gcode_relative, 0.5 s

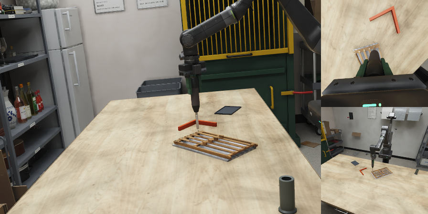R 650 -87 971, -1 2 -100, -83 -55 0, 36. Base. Camera 612 1558 1312, 11 -97 -24, -99 -9 -11

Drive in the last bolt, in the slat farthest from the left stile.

G91 G1 X-0.8 Y1.0 Z-4.9 A0.0 B0.0 C0.0 S26.4
